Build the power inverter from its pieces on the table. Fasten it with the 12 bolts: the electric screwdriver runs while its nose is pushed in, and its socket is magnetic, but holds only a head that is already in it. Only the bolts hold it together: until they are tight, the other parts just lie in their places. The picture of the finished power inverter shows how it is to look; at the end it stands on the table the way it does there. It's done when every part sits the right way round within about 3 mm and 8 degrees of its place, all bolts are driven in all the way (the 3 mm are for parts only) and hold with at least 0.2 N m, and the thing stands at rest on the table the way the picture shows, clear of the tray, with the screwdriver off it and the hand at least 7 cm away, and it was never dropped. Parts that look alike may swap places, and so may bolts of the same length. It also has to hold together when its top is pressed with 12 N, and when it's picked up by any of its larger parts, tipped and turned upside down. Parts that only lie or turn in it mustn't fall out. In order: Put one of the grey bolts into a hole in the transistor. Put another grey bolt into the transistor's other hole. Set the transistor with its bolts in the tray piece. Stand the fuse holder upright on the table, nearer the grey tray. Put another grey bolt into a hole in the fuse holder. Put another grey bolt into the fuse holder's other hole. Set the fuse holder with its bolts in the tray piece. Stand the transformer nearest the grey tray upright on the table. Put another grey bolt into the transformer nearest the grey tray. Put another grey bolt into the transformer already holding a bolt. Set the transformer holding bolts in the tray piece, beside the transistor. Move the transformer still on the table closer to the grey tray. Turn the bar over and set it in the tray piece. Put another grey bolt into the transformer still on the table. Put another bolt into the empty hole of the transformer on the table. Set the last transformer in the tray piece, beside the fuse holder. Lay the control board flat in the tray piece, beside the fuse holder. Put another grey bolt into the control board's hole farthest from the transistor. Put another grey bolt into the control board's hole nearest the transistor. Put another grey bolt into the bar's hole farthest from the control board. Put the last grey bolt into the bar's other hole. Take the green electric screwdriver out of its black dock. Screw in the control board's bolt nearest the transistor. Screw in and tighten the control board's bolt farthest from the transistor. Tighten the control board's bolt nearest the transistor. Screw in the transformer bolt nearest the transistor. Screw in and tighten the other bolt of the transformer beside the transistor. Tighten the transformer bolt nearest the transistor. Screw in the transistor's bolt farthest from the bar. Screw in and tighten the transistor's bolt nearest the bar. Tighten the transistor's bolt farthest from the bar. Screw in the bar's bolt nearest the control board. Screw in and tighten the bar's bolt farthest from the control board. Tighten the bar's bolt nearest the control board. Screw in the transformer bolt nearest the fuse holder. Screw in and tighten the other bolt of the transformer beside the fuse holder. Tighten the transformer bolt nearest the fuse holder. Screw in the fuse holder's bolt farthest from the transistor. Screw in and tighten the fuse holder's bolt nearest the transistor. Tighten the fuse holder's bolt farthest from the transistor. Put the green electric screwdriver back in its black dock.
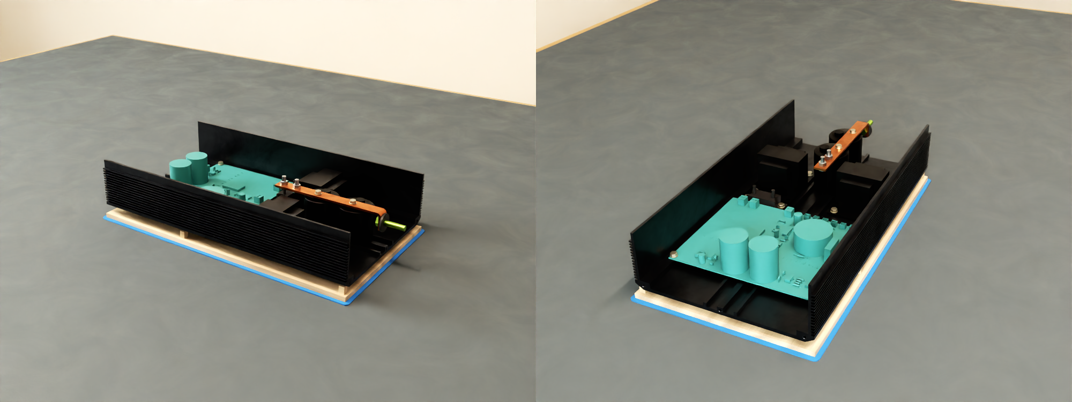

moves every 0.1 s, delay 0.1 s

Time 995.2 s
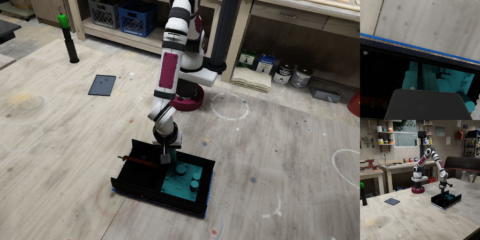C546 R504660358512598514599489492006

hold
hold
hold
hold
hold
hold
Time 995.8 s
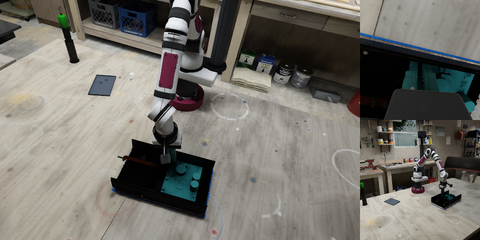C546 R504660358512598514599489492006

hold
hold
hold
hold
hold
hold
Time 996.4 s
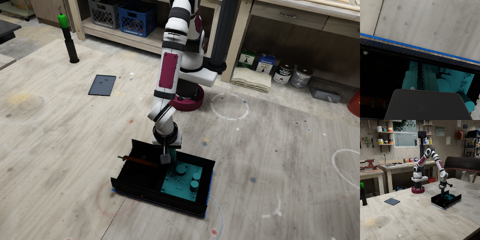C546 R504660358512598514599489492006

hold
hold
hold
hold
hold
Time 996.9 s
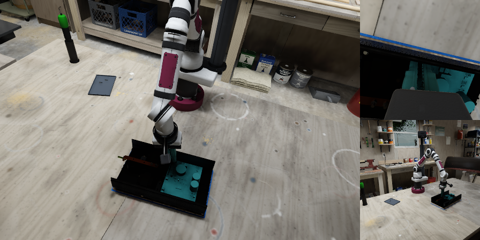C546 R504660358512598514599489492006

hold
hold
hold
hold
hold
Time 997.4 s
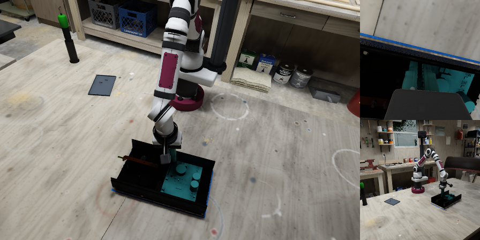C546 R504660358512598514599489492006

hold
hold
hold
hold
hold
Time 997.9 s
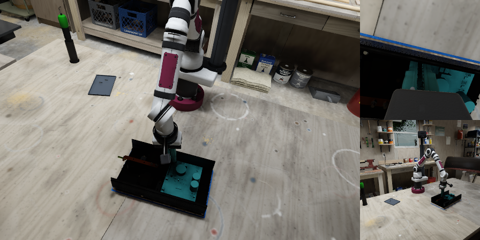C546 R504660358512598514599489492006

hold
hold
hold
hold
hold
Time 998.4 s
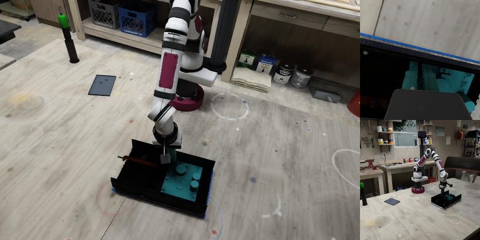C546 R504660358512598514599489492006

hold
R500502500
R500501500
R500498500
R500493500
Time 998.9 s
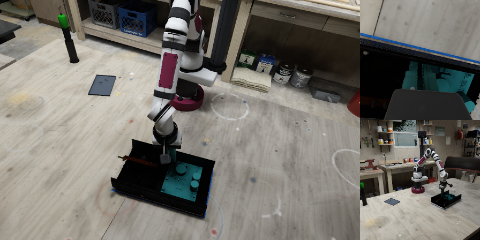C546 R504660358512598513599489492006

R500484500
R500474501
R497467501500497500500
R491465502500492502500
R482469505501485504500
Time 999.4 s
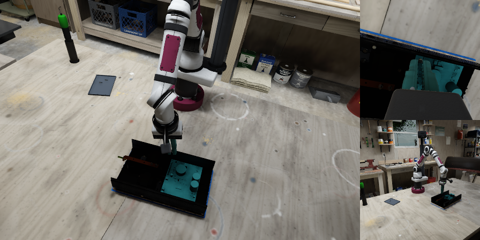C546 R503646358510599513599490498006

R471479508502476505500
R463488512503469506500
R458495515505465507500
R456499518508463508500
R457501520510463507500
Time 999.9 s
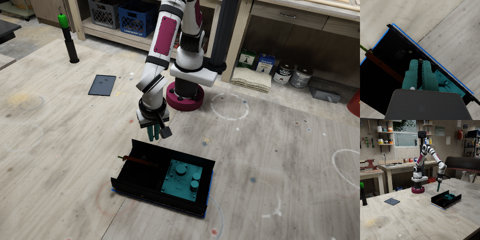C546 R484640364491598520586497550006

R458501521512463505500
R459502523515464504500
R461503524517465503500
R463503525518465501500
R465504527520466499500
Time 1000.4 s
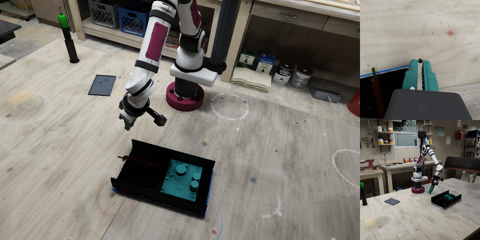C546 R464641376471590532539481590006

R467504529522467498500
R468505530524468497500
R470506531525470495500
R472506532526471493500
R474507532526472491500
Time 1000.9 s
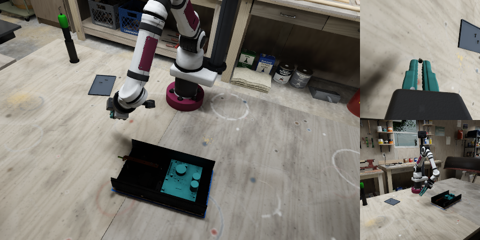C546 R448644393456577546484443581006

R476507532527473490500
R477508533527474488500
R479509534528475487500
R481509535528476485500
R483509535528477484500
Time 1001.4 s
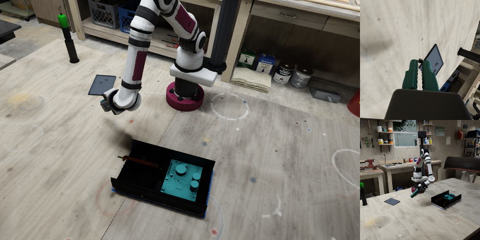C546 R437649411449563558440425529006

R484510536527478483500
R486511536527479481500
R487513537527480480500
R489514538527481479500
R491514539526482477500
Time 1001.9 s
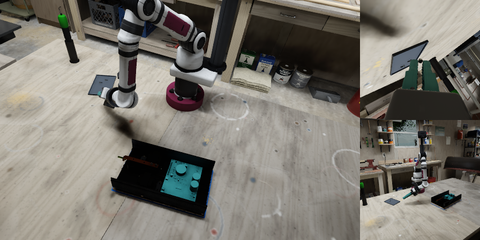C546 R430655431446552566417453470006

R493514539524483477500
R495515535521485479500
R496514529517487482500
R498513520512491487500
R500511511507495492500
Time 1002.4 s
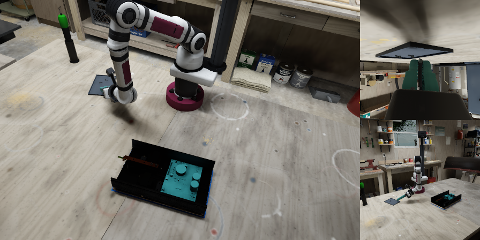C546 R428662448447548570420497441006

R500508505
R500506502
R500504500
R500503500500500500515
R500501500500500500507
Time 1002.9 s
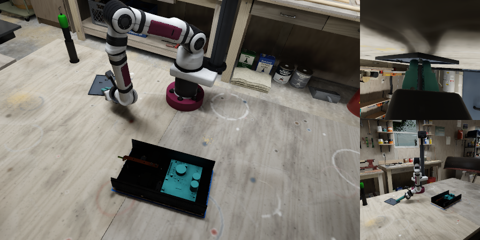C546 R428665449447548570420501439006

hold
hold
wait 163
R500500500501501501500
R500500500503502502500
R500500500504504503500
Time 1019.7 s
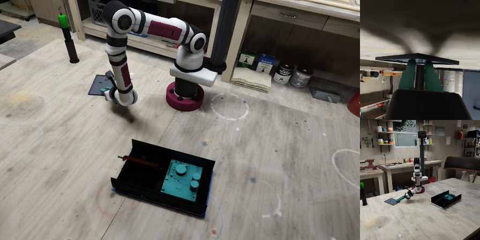C546 R428665449448547571420501440013

R500499500505505504500
R500500500506504504500
R501500500505504503500
R501501500503503502500
R500501500502502502500
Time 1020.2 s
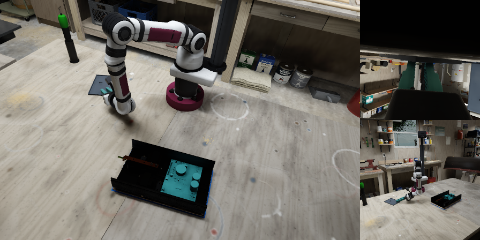C546 R428665449451537579415502447013

R500500500
hold
hold
R500500500500500500487
hold
hold
